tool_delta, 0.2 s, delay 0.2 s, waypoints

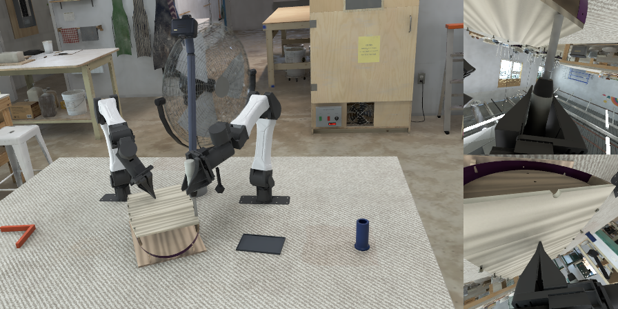R -339 723 1461, 54 78 -32, 77 -31 55, 0. L -193 632 1304, -79 27 -55, 58 1 -82, 29. Camera 852, -3 37 93, 100 8 0

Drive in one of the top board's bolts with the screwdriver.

R500499500500500500500 L499500500499499501490
